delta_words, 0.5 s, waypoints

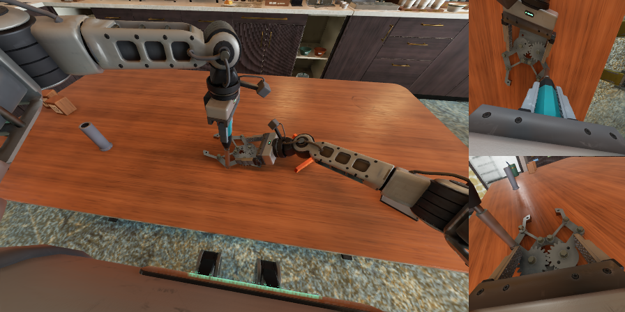R 37 445 381, -83 45 33, 37 0 93, 103. L -22 305 320, 0 100 0, -26 0 -97, 30. Base. Head 8 52. Camera 1238, 0 79 62, 100 0 0

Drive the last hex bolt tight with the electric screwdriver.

R right 2 down 19 near 3 tipnear 1 tipright 2 L up 19 away 1 close 10 B500500500 E500500
